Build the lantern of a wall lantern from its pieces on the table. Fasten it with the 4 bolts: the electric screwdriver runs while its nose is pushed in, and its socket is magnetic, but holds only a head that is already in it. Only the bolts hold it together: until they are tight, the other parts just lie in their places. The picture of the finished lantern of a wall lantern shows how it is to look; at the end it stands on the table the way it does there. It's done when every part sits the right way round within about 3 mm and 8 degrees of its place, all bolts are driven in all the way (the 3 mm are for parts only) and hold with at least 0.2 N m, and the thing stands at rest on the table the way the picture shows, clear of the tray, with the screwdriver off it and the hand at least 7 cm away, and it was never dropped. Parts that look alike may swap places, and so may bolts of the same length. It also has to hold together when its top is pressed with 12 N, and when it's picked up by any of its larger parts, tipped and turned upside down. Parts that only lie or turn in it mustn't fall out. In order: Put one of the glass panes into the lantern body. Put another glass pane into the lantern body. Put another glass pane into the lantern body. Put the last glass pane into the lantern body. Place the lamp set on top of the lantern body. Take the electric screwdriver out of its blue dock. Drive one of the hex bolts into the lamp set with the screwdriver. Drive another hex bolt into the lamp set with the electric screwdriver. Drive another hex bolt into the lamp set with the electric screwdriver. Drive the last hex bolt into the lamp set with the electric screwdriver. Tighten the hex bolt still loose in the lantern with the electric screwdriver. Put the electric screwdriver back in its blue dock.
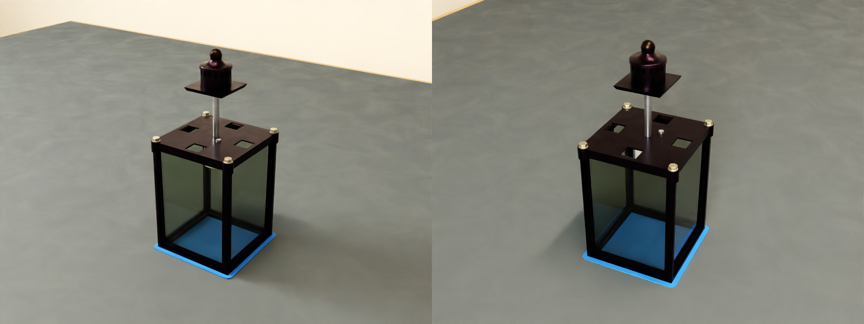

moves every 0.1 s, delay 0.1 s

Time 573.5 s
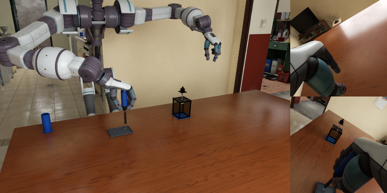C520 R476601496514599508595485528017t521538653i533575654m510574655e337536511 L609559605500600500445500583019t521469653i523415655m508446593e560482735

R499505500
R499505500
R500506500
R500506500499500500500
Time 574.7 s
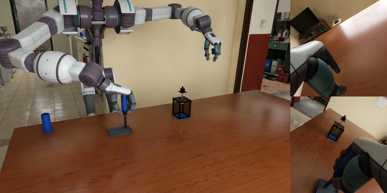C520 R476607496514599507595485528017t521538653i533575654m510574655e338539512 L609559605500600500445500583019t521469653i523415655m508446593e560482735

hold
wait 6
R500500500
R500501500500499499500
R500501500500495499500
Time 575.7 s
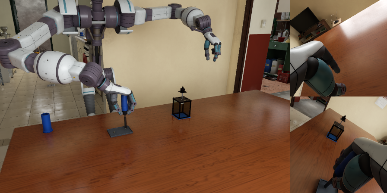C520 R476607496514599507595485528017t521538653i533575654m510574655e338539512 L609559605500600500445500583019t521469653i523415655m508446593e560482735

R500501500500490500500
R500501499500485500500
R501501498501482501500
R501501499501480501500
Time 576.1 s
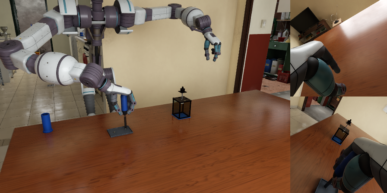C520 R475607496514599509589484543017t522538653i533576654m510574655e341540512 L609559605500600500445500583019t521469653i523415655m508446593e560482735

R501501499500479501500
R500501499500479500500e527499494
R501500500500479500500
R501500500500479501500
